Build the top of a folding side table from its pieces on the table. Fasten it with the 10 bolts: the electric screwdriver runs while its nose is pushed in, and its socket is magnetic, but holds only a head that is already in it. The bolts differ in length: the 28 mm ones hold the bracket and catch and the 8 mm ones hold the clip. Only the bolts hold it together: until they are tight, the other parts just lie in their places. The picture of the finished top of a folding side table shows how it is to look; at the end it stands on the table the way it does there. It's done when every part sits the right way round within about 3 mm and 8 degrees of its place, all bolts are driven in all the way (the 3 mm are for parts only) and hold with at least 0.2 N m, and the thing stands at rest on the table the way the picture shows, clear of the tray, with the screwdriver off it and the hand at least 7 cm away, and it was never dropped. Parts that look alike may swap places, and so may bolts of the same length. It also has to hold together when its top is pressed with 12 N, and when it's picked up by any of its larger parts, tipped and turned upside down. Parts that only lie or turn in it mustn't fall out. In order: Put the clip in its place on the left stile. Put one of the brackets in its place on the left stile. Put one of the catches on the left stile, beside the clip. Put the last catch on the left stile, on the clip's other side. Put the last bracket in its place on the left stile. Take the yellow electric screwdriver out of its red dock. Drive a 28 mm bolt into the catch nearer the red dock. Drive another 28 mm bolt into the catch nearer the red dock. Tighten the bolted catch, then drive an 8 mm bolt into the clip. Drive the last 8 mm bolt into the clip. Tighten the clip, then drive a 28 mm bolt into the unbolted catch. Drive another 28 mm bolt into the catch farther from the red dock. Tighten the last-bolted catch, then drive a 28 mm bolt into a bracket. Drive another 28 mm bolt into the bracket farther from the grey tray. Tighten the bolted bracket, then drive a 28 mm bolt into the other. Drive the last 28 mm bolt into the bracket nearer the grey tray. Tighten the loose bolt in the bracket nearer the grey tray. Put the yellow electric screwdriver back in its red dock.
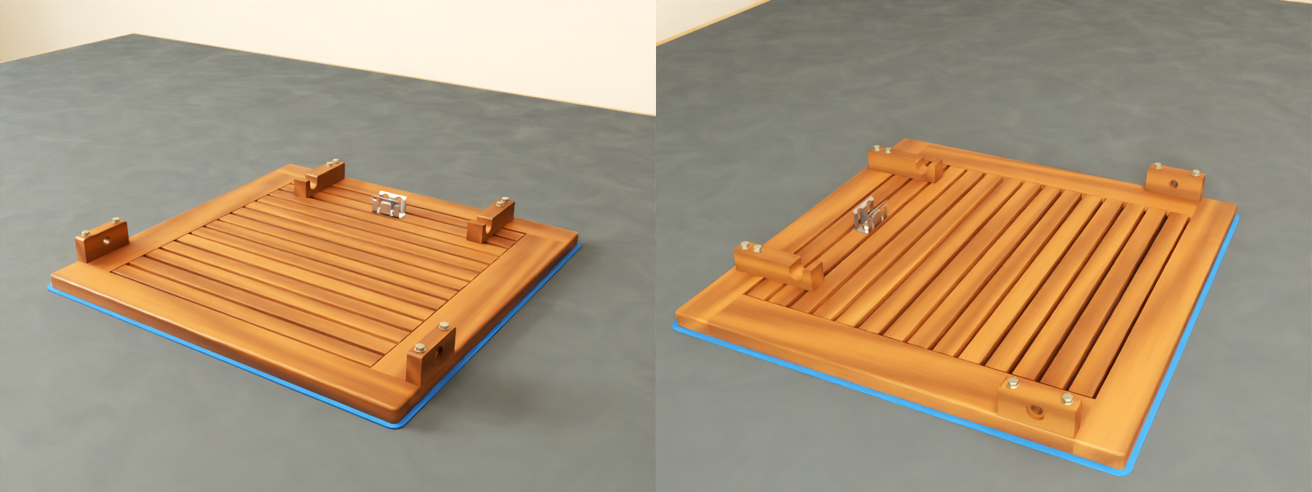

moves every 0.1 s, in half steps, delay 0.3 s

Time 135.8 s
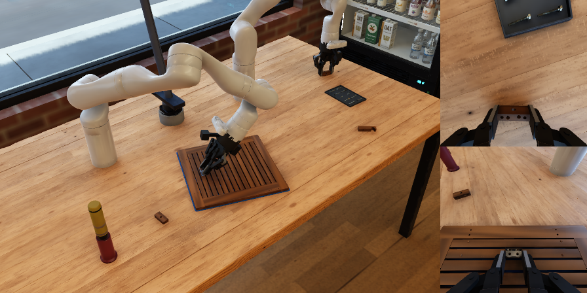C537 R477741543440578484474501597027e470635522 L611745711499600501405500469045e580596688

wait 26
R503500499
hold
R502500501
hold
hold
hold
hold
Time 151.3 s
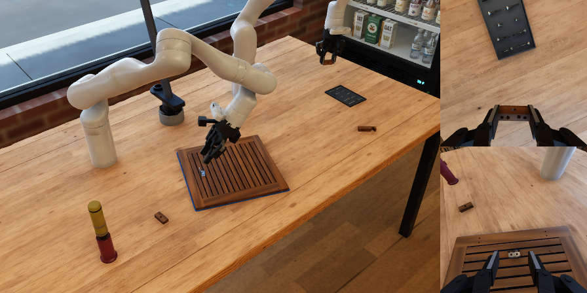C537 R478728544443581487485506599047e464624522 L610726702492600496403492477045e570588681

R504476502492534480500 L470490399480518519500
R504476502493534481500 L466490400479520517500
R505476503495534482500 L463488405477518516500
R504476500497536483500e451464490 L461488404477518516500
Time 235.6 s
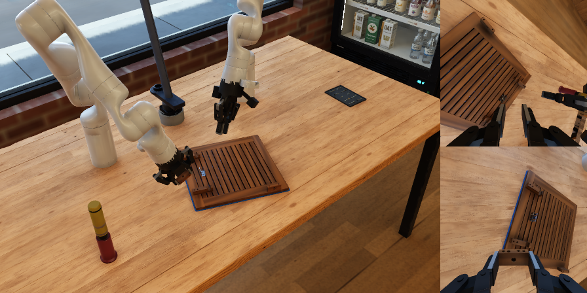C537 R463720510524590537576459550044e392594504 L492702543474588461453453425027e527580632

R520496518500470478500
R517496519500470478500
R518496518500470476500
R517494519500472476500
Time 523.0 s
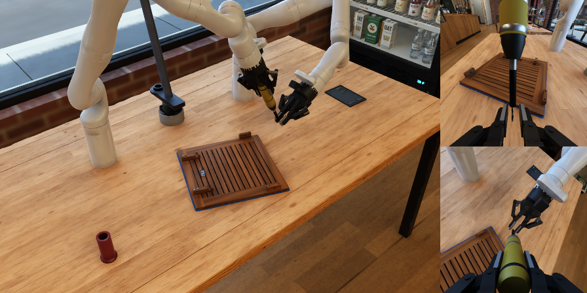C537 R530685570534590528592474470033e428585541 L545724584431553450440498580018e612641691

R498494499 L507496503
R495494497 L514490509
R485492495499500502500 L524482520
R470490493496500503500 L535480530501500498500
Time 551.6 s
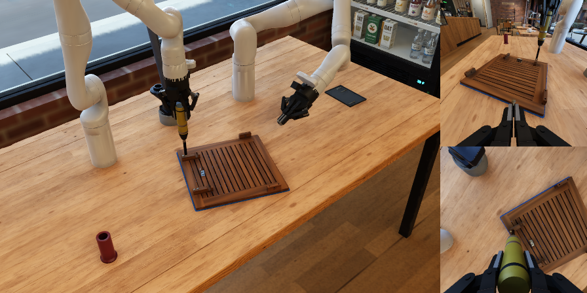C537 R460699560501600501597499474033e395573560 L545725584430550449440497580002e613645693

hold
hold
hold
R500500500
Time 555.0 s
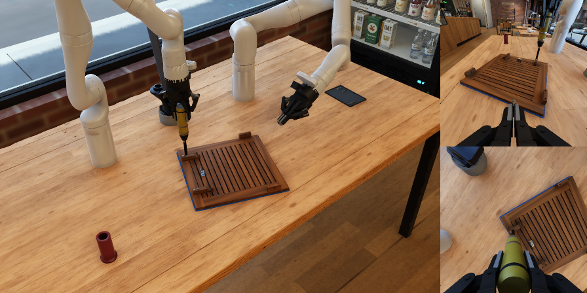C537 R461700560501600500597499474033e396573560 L545725584430550449440497580002e613645693

hold
hold
hold
hold
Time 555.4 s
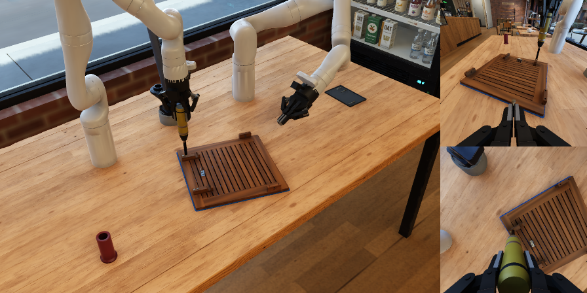C537 R460700560501600500597499474033e395573560 L545725584430550449440497580002e613645693

hold
hold
hold
hold
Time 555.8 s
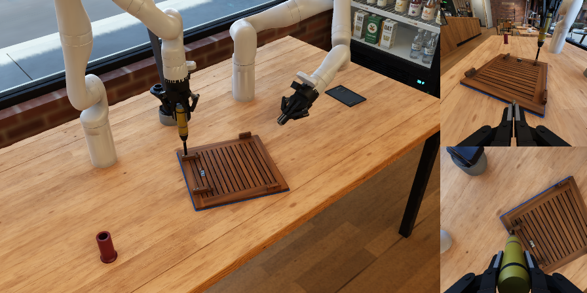C537 R460700560502600500597499474033e396573560 L545725584430550449440497580002e613645693

R500508500
hold
hold
hold
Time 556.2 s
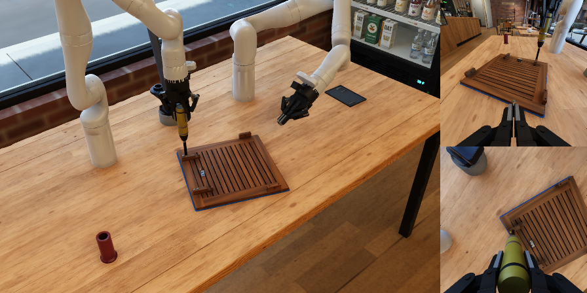C537 R460700560502600500597499474033e396573560 L545725584430550449440497580002e613645693

R497508501
hold
hold
hold
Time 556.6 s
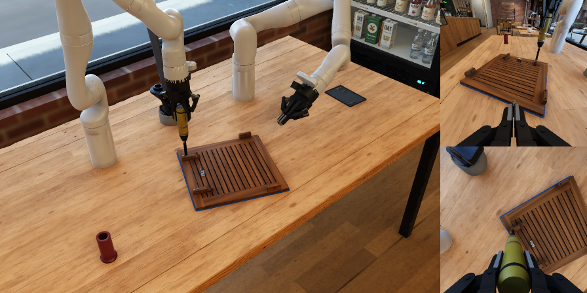C537 R460701560501600500597499474033e396573559 L545725584430550449440497580002e613645693

R498508499
hold
R496510498
hold
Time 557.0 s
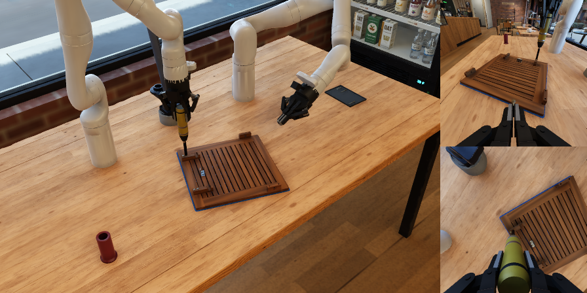C537 R460701560501600500597499474033e396573560 L545725584430550449440497580002e613645693

hold
R497508501
hold
R499508502
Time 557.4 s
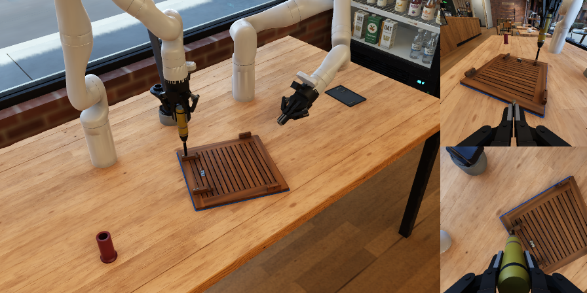C537 R460701560502600501597499474033e396573560 L545725584430550449440497580002e613645693

hold
hold
R498510499
hold
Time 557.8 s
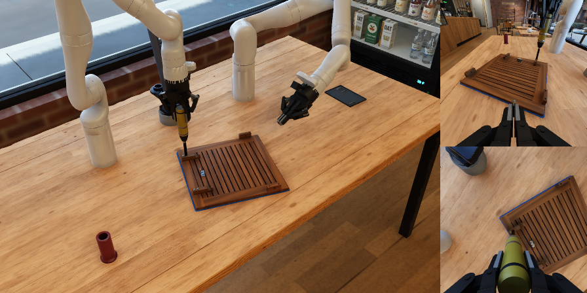C537 R460701560502600500597499474033e396573560 L545725584430550449440497580002e613645693

hold
R497510501
hold
R499510502
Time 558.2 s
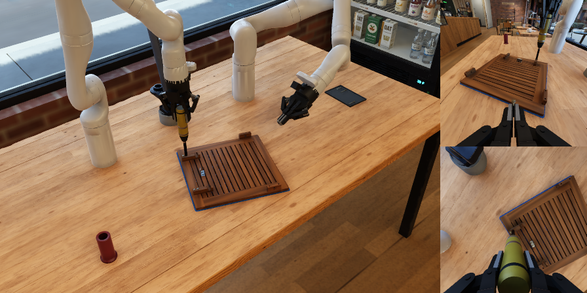C537 R460701560501600500597499474033e396573559 L545725584430550449440497580002e613645693

hold
R500510500
hold
R497512501
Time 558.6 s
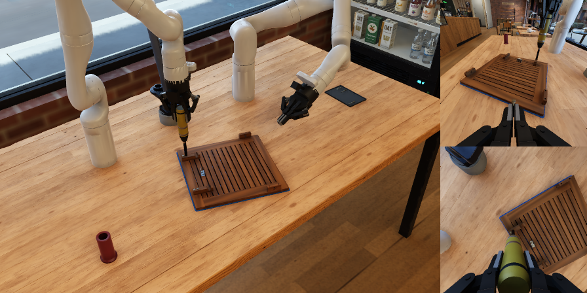C537 R460701560501600500597499474033e396573559 L545725584430550449440497580002e613645693

hold
hold
hold
hold
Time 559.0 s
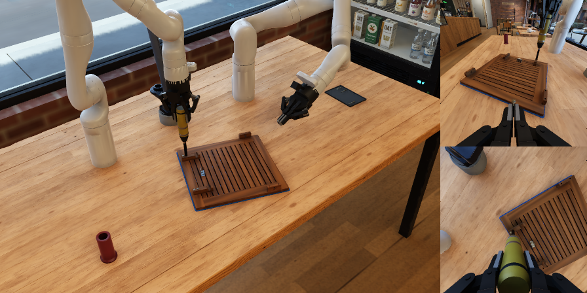C537 R460701560501600500597499474033e397573559 L545725584430550449440497580002e613645693

hold
hold
hold
R496510500
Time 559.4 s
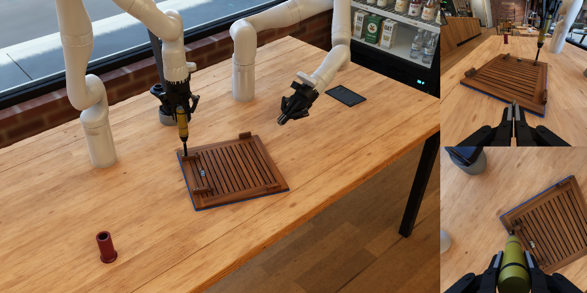C537 R460702560501600500597499474033e397573559 L545725584430550449440497580002e613645693

hold
hold
R498510499
R501510498
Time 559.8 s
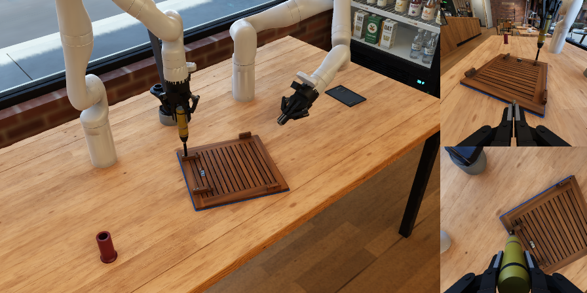C537 R460702560501600500597499474033e397573559 L545725584430550449440497580002e613645693

hold
hold
hold
hold
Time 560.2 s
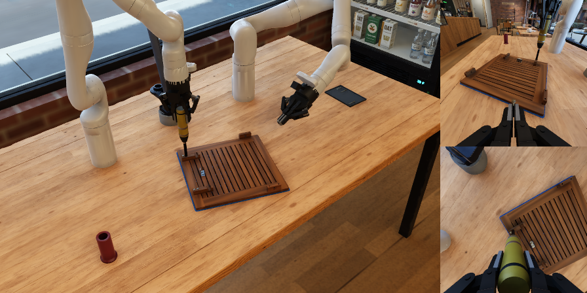C537 R460702560501600500597499475033e397573559 L545725584430550449440497580002e613645693

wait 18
R497504501
R497494501
R496484500
R496474500
R492472498
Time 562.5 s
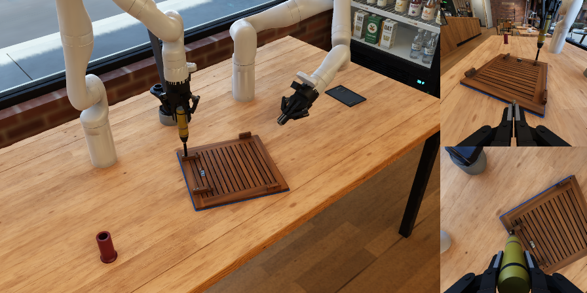C537 R460702560501600500597499474033e397573559 L545725584430550449440497580002e613645693

R491484496
R489500495
R493504497
R496504498
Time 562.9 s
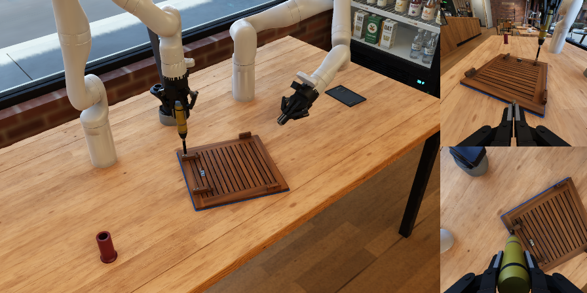C537 R459697560502600500597498474033e392573562 L545725584430550449440497580002e613645693

hold
hold
hold
hold
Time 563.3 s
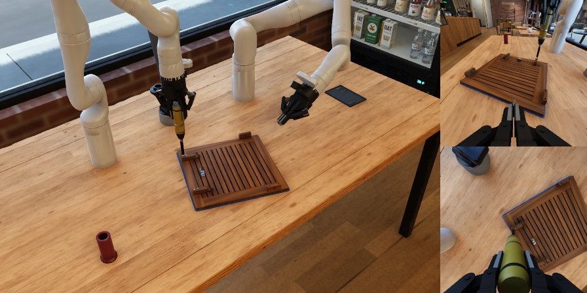C537 R458698559502600500597498474033e392572562 L545725584430550449440497580002e613645693

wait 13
R500500500
hold
R497502501
R500506500
R500508500
R500508500
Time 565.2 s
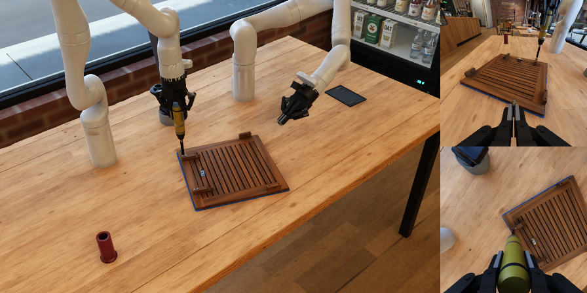C537 R458698559502600500597499474033e392572562 L545725584430550449440497580002e613645693

hold
R498506499
hold
hold
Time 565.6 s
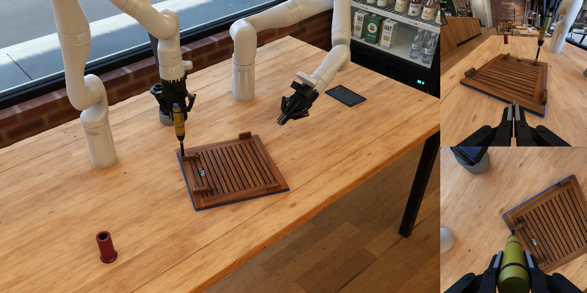C537 R458700559502600500597498474033e393573561 L545725584430550449440497580002e613645693

hold
hold
hold
hold
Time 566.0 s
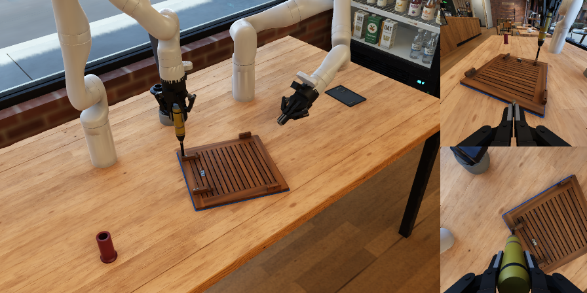C537 R458700559502600501597499474033e393573561 L545725584430550449440497580002e613645693

hold
hold
hold
hold
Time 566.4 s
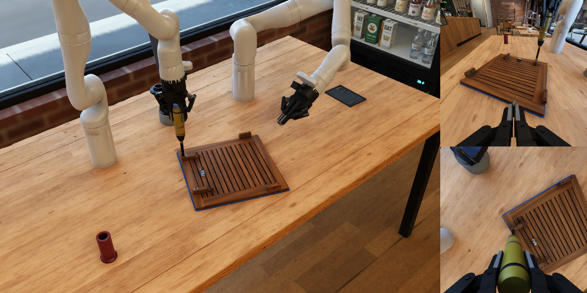C537 R458700559502600501597499474033e393573561 L545725584430550449440497580002e613645693

hold
hold
hold
hold
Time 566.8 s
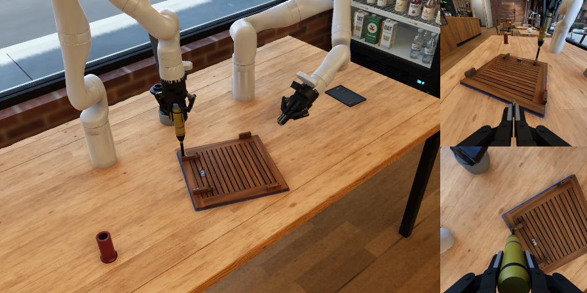C537 R458700559502600501597499474033e393573561 L545725584430550449440497580002e613645693

hold
hold
hold
hold
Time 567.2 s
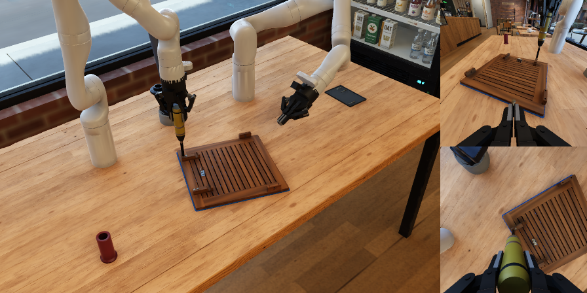C537 R458700559502600501597499474033e393573561 L545725584430550449440497580002e613645693

hold
R499508502
R499512502
R499514502
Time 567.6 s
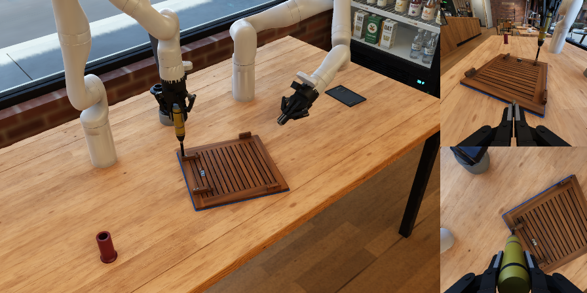C537 R458700559502600501597499474033e393573561 L545725584430550449440497580002e613645693

R499514502
R499516502
hold
hold
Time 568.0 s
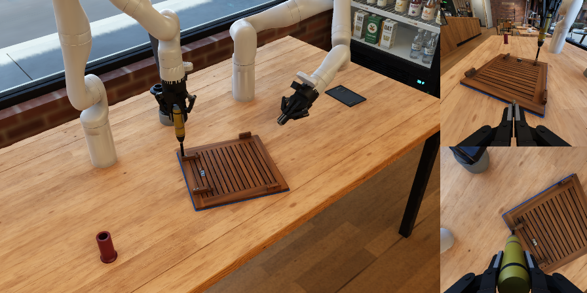C537 R458701559501600500597499474033e394573561 L545725584430550449440497580002e613645693

hold
hold
hold
R496512500
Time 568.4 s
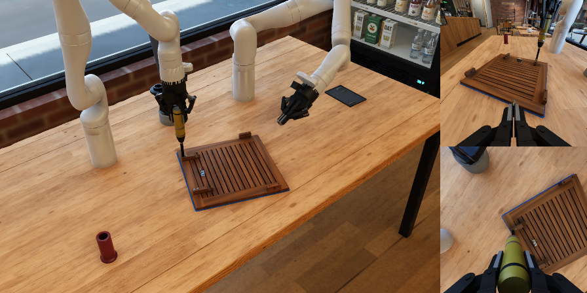C537 R458701559501600501597499474033e394573560 L545725584430550449440497580002e613645693

hold
hold
hold
hold
